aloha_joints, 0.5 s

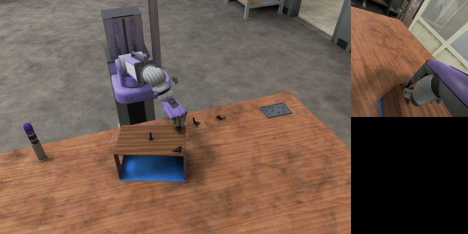R joints -4 111 59 16 -77 -18, 644 107 188, -3 6 -100, 91 41 0, 0, tips 16 44 121, 16 60 122, 7 33 71, -8 29 64, -17 31 56. Torso joints 455. Base. Camera 1567 -169 1031, -74 20 -64, 29 96 -3
[-0.067, 1.935, 0.059, 0.273, -1.339, -0.309, 0.00, 0.016, 0.044, 0.121, 0.016, 0.060, 0.122, 0.007, 0.033, 0.071, -0.008, 0.029, 0.064, -0.017, 0.031, 0.056, 0.455, 0.000, 0.000, 0.000]

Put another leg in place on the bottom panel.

[-0.065, 1.927, 0.055, 0.283, -1.322, -0.328, 0.00, 0.018, 0.056, 0.116, 0.018, 0.050, 0.119, 0.007, 0.034, 0.071, -0.008, 0.029, 0.063, -0.017, 0.031, 0.057, 0.455, 0.000, 0.000, 0.000]
